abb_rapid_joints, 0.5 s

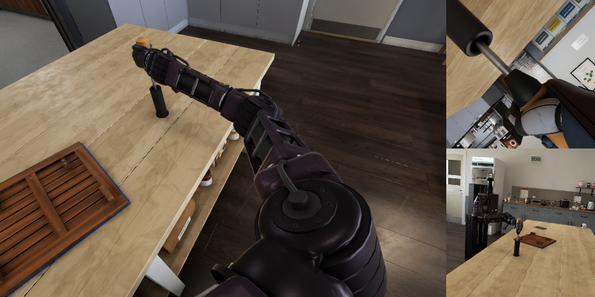R joints 55 48 -42 73 6 -37 -39, 697 -439 973, 57 -82 -9, 80 58 -17, 0, tips 30 51 87, 16 28 66, 5 25 64, -7 22 62, -18 23 63. Torso joints 582. Base. Head -51 50. Camera 101 -63 1299, 41 -50 -77, -77 -63 0
MoveAbsJ [54.7,48.0,-41.6,72.8,5.9,-36.5,-39.2], vmax, fine, tool0;
g_MoveTo 0.0;
Set_thumb [30.4,51.1,87.5];
Set_index [16.2,27.9,65.8];
Set_middle [4.7,25.1,64.4];
Set_ring [-7.1,21.5,61.8];
Set_little [-18.1,22.7,63.1];
Set_torso [582.2];
Set_base [0.0,0.0,0.0];
Set_head [-50.7,50.0];

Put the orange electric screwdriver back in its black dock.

MoveAbsJ [50.8,46.0,-40.0,70.2,0.4,-33.2,-35.7], vmax, fine, tool0;
Set_thumb [28.3,61.1,81.5];
Set_index [16.4,35.8,42.6];
Set_middle [4.7,39.1,47.4];
Set_ring [-8.5,34.4,43.2];
Set_little [-18.1,32.7,36.1];
Set_base [-0.1,-0.1,0.0];
